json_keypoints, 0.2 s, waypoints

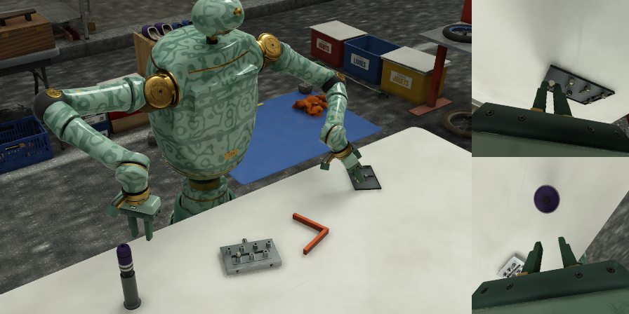R 328 -489 194, 0 0 -100, -90 -44 0, 32. L 465 330 44, 37 38 -85, -83 55 -12, 13. Base. Camera 1303 -1057 1132, -62 58 -54, 69 72 -1
{"right": {"points": [327.0, -488.9, 313.7, 350.9, -477.3, 193.8, 304.2, -500.4, 193.5]}, "left": {"points": [419.6, 284.8, 145.8, 450.7, 339.2, 42.2, 478.3, 321.0, 46.3]}, "base": [0.0, 0.0, 0.000]}

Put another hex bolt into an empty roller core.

{"right": {"points": [327.6, -488.3, 314.0, 351.2, -477.1, 194.0, 304.4, -500.0, 194.0]}, "left": {"points": [419.2, 270.6, 187.5, 455.5, 321.7, 84.7, 472.3, 310.6, 87.1]}, "base": [0.1, 0.1, 0.000]}
